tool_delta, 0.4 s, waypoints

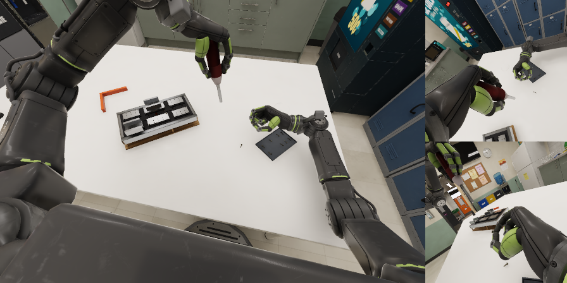R 136 446 374, -89 27 -37, -44 -29 85, 0, tips 18 40 106, 19 53 107, 6 45 63, -10 43 56, -22 42 51. L 10 246 396, 13 99 -1, -87 11 -48, 27, tips 15 -23 124, 24 -64 125, 6 -66 125, -10 -42 57, -22 -42 51. Base. Head 12 56. Camera 560, 0 83 56, 100 0 0

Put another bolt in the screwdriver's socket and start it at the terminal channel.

R519510516494527518500t500504499i500497498m500500500r500500500l500500500 L548459486507504502485t500487497i499508497m500507497r500500499l500500500 B500500500
